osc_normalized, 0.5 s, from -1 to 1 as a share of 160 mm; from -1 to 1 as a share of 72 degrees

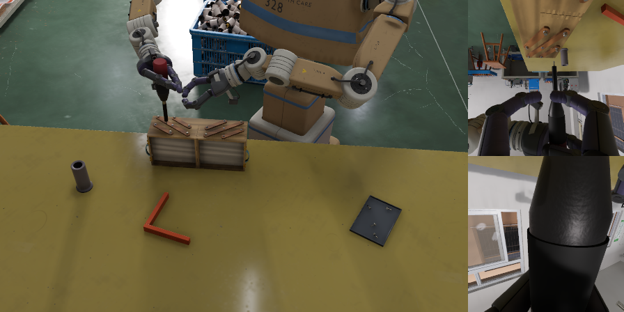R 594 -87 1091, 57 82 1, -82 57 0, 0, tips 0 24 142, 0 31 157. L 501 -118 986, 55 -69 -46, 78 63 0, 11, tips 0 14 130, 0 -14 130. Base. Camera 1282 575 1781, -60 -39 -70, -56 83 1

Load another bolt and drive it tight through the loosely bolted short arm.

[-0.012, -0.265, -0.099, 0.001, 0.003, 0.005, 1.00, 0.000, 0.000, 0.000, 0.000, 0.000, 0.000, -0.018, -0.091, -0.026, 0.020, 0.017, 0.007, 0.82, 0.000, 0.000, 0.000, 0.000, 0.000, 0.000, 0.000, 0.000, 0.000]
